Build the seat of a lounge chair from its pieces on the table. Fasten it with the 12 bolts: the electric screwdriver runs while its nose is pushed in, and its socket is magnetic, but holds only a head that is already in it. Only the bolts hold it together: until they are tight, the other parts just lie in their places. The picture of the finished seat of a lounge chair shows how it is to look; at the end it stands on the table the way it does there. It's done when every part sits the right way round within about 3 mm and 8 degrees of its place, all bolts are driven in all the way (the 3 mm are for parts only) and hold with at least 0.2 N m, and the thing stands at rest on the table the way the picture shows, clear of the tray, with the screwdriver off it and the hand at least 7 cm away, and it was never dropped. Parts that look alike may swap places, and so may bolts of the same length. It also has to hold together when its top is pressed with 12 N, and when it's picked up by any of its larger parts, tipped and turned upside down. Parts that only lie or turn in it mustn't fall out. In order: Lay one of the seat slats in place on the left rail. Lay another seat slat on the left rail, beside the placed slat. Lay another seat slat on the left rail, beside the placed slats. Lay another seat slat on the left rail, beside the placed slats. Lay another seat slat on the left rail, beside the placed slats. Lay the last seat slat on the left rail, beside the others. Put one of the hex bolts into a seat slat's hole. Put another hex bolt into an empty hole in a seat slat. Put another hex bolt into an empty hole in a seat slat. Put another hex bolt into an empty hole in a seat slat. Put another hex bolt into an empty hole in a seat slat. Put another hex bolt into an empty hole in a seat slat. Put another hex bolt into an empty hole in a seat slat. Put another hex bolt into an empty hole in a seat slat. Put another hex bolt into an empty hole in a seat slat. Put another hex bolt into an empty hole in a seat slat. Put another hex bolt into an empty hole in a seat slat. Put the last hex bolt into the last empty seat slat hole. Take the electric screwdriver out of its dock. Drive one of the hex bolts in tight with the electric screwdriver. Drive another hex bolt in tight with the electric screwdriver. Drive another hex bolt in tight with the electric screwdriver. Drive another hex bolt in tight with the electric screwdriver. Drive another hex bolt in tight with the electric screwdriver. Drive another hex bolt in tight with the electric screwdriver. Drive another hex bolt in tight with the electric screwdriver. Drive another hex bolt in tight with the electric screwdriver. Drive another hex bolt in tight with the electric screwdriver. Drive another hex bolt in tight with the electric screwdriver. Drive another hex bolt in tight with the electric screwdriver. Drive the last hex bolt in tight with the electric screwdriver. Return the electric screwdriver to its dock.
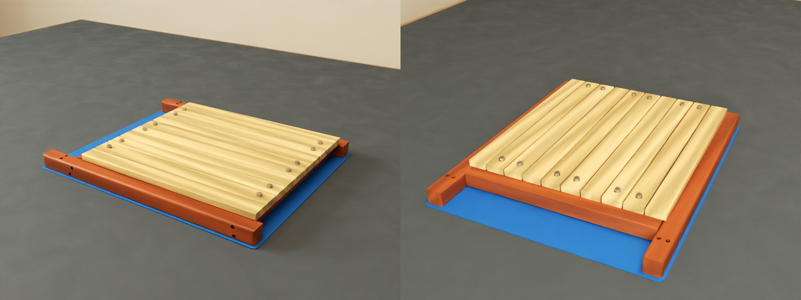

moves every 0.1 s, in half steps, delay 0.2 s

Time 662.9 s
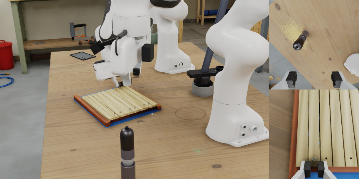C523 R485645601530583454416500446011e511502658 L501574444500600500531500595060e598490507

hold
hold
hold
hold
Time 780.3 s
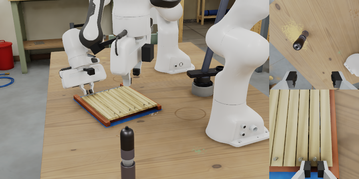C523 R451645579530584454416500445011e486519665 L501574444500600500531500595060e598490507

hold
hold
hold
hold
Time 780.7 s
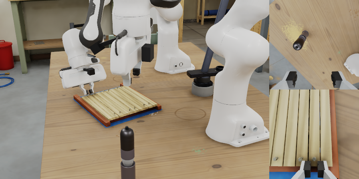C523 R451645579530584454416500445011e486519665 L501574444500600500531500595060e598490507

hold
hold
hold
hold
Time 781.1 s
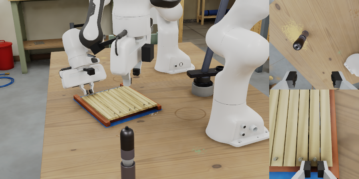C523 R451645579530584454416500445011e486519665 L501574444500600500531500595060e598490507

hold
hold
hold
hold
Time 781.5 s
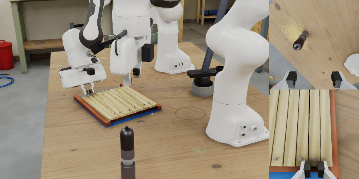C523 R451645579530584454416500445011e486519665 L501574444500600500531500595060e598490507

hold
hold
hold
hold
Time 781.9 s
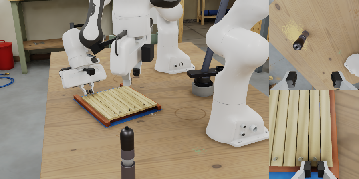C523 R451645579530584454416500445011e486519665 L501574444500600500531500595060e598490507

hold
hold
hold
hold
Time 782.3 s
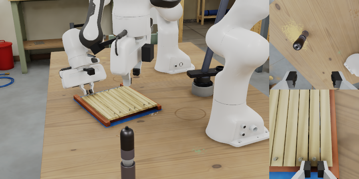C523 R451645579530584454416500445011e486519665 L501574444500600500531500595060e598490507

hold
hold
hold
hold
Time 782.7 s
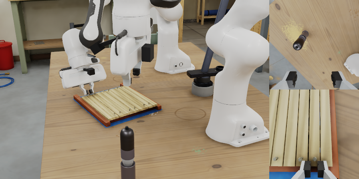C523 R451645579530584454416500445011e486519665 L501574444500600500531500595060e598490507

hold
hold
R500496500 L499504494500506500500
R502490501 L496512488500516500500
